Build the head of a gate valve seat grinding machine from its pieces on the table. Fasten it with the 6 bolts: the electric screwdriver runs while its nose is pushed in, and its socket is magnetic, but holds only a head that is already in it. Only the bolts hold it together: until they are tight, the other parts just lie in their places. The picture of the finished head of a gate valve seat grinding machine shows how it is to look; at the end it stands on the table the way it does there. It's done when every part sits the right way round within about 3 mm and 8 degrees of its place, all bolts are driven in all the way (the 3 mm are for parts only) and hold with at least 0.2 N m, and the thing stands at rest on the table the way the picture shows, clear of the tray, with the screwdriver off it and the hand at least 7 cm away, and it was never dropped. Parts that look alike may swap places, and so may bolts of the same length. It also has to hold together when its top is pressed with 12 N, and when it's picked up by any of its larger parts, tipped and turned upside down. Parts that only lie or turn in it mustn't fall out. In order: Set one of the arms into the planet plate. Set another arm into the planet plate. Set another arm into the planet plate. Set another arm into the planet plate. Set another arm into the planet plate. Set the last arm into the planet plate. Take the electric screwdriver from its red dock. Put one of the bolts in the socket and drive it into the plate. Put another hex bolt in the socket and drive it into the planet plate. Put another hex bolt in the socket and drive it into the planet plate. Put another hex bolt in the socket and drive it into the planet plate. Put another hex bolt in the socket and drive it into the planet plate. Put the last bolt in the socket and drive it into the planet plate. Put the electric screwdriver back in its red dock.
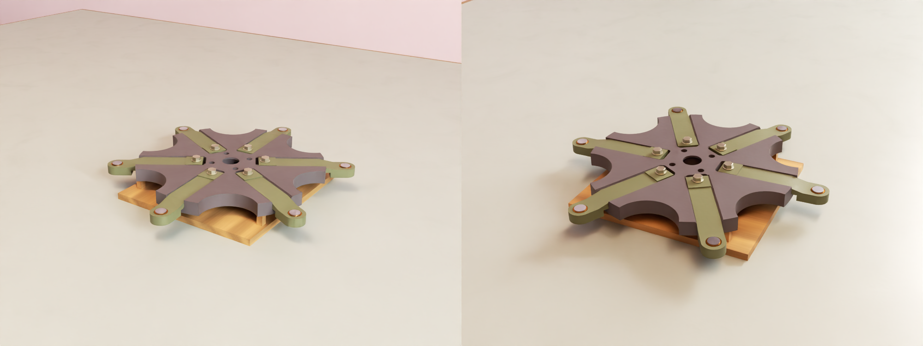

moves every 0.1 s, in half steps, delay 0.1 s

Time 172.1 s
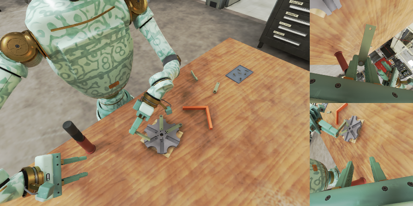C552 R432632287552574543514542410039e346602305 L467641321447565446507440420017e512634417

R439554459452454509500 L512554499552462476500
R439552459453452511500 L513552500549460473500
R437550460456450511500 L514548499547458469500
R436550458461448515500 L513546500543458470500e466466438
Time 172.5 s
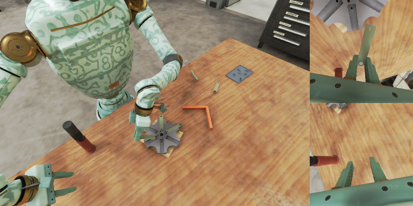C552 R418644278534590529546511412039e344603307 L470653321474590466524472407017e513625405

R436550456463448518500 L511546502537460469500
R437550457465446519500 L508546501529466473500
R439550459467446520500 L506544501520474480500
R446550465473452521500 L502542503512484489500
